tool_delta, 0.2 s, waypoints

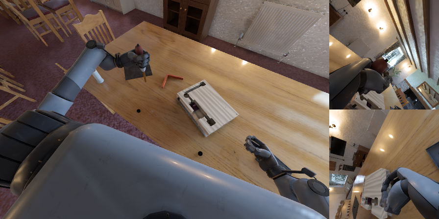R 378 527 122, -75 -1 67, 55 57 62, 0, tips 18 39 107, 24 50 109, 6 43 72, -13 41 64. L -70 337 414, 78 -3 -63, -63 4 -78, 0, tips 38 -59 105, 24 -37 70, 6 -36 69, -13 -33 63. Base. Head 21 62. Camera 647, 0 88 47, 100 0 0

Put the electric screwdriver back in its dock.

R500500500t500500500i500500500m500500499r500500500 L503506450519499501500t499497498i496492487m505489490r504489490 B500500500
